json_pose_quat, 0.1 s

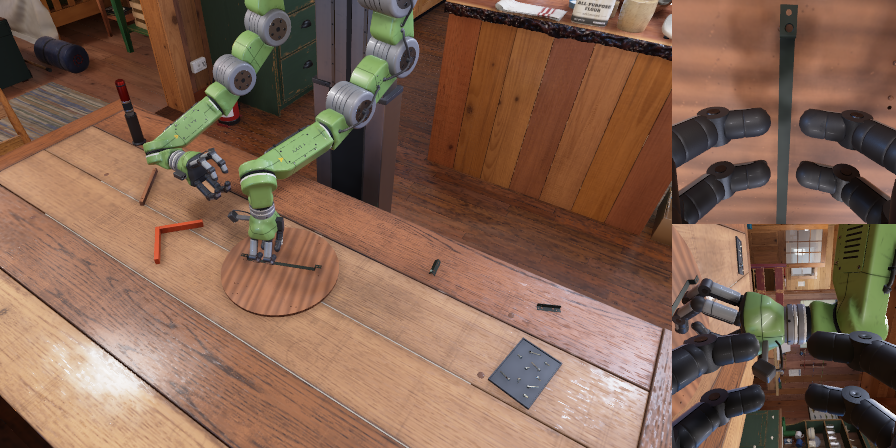R 452 -46 946, 1 100 1, 0 -1 100, 26, tips 18 -21 131, 18 21 131, -18 21 131, -18 -20 131. L 487 117 800, -1 0 -100, -92 -38 1, 16, tips 18 16 130, 18 -16 130, -18 -16 130, -18 16 131. Base. Camera 1108 758 1710, -61 -42 -68, -56 83 0
{"right": {"position": [0.452, -0.046, 0.946], "rotation": [0.003, 0.004, 0.703, 0.712], "gripper": 0.026, "thumb": [0.018, -0.021, 0.131], "index": [0.018, 0.021, 0.131], "middle": [-0.018, 0.021, 0.131], "ring": [-0.018, -0.020, 0.131]}, "left": {"position": [0.487, 0.117, 0.800], "rotation": [0.002, 0.832, -0.555, -0.001], "gripper": 0.016, "thumb": [0.018, 0.016, 0.130], "index": [0.018, -0.016, 0.130], "middle": [-0.018, -0.016, 0.130], "ring": [-0.018, 0.016, 0.131]}, "base": [0.000, 0.000, 0.000]}

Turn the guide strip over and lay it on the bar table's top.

{"right": {"rotation": [0.002, 0.004, 0.703, 0.711], "index": [0.018, 0.020, 0.131], "middle": [-0.018, 0.020, 0.131], "ring": [-0.018, -0.021, 0.131]}, "left": {"position": [0.487, 0.118, 0.797], "middle": [-0.018, -0.016, 0.131]}}
